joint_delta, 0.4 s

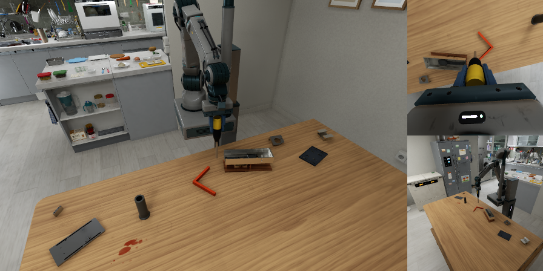R joints -66 18 27 108 -9 56 11, 63 456 330, -1 1 -100, 100 -6 -1, 34. Torso joints 572. Base. Camera 291 1129 811, -20 -78 -59, -97 26 -2

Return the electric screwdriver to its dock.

R562540454433497522487466
